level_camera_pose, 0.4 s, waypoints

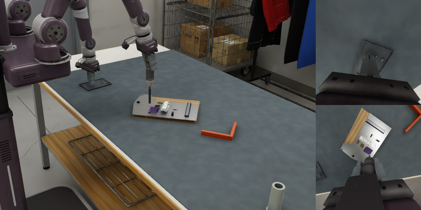R -15 597 1561, 22 97 13, 54 -1 -84, 36. L -331 815 1863, 3 100 4, -76 0 65, 2. Base. Camera 845, 1 45 89, 100 -2 0
R496649640522597513554499416036 L417704716503600504424500565002 B500500500

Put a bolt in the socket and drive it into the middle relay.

R496649640522597513555499416026 L421693710510599494413511549000
